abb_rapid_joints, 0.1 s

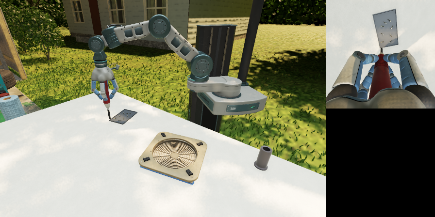R joints 96 -2 41 70 1 68 -94, -2 -648 154, -1 -1 -100, 100 -3 -1, 27, tips 0 -20 156, 23 0 156, 0 25 156, -23 0 157. Torso joints 562. Base. Camera 879 -497 523, -87 15 -47, 17 98 0
MoveAbsJ [96.5,-1.7,41.5,69.8,0.9,67.8,-94.2], vmax, fine, tool0;
g_MoveTo 26.9;
Set_thumb [0.0,-20.4,156.5];
Set_index [23.2,0.0,156.2];
Set_middle [0.0,25.4,156.1];
Set_ring [-23.1,0.0,157.4];
Set_torso [562.0];
Set_base [0.0,0.0,0.0];

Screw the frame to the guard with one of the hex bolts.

MoveAbsJ [97.9,-3.6,41.9,68.8,0.3,68.2,-108.5], vmax, fine, tool0;
g_MoveTo 12.0;
Set_thumb [-2.0,0.0,145.6];
Set_index [-7.9,-2.0,136.2];
Set_middle [-7.0,-13.6,128.2];
Set_ring [16.9,-2.0,129.4];
